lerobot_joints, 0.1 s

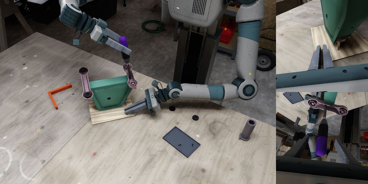R joints 77 42 -70 92 -47 92 -85, 516 -125 354, -52 60 -61, -69 -71 -12, 90. L joints 23 22 -58 101 -160 33 12, 584 -81 22, 56 -69 -46, -78 -63 -1, 8. Torso joints 755. Base. Camera 1266 411 976, -61 -38 -70, -53 84 0
{"right_j1.pos": 77.4, "right_j2.pos": 42.1, "right_j3.pos": -69.9, "right_j4.pos": 92.1, "right_j5.pos": -46.7, "right_j6.pos": 91.7, "right_j7.pos": -84.9, "right_grip.pos": 70, "left_j1.pos": 22.6, "left_j2.pos": 21.8, "left_j3.pos": -57.5, "left_j4.pos": 100.9, "left_j5.pos": -160.4, "left_j6.pos": 32.5, "left_j7.pos": 11.9, "left_grip.pos": 6, "t1.pos": 755.0, "forward.pos": 0.0, "left.pos": 0.0, "turn_left.pos": 0.0}

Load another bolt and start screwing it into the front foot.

{"right_j1.pos": 76.4, "right_j2.pos": 41.8, "right_j3.pos": -70.2, "right_j4.pos": 93.5, "right_j5.pos": -47.3, "right_j6.pos": 90.1, "right_j7.pos": -84.3, "right_grip.pos": 70, "left_j1.pos": 23.3, "left_j2.pos": 21.2, "left_j3.pos": -58.9, "left_j4.pos": 98.4, "left_j5.pos": -159.5, "left_j6.pos": 35.3, "left_j7.pos": 11.7, "left_grip.pos": 7, "t1.pos": 753.2, "forward.pos": 0.0, "left.pos": 0.0, "turn_left.pos": 0.0}
